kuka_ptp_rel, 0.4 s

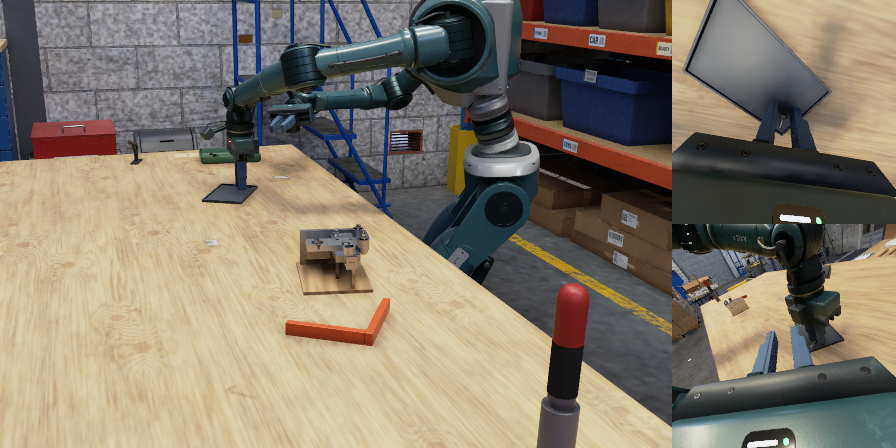R joints 40 32 -55 89 125 -43 107, 481 15 900, 9 98 -16, 99 -10 -10, 20. L joints 80 21 -103 67 -92 71 77, 547 127 777, 0 0 -100, 49 -87 0, 19. Torso joints 367. Base. Camera -35 1868 1267, 18 -93 -31, -98 -20 1

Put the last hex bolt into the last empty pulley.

L: GRIP(12.8)
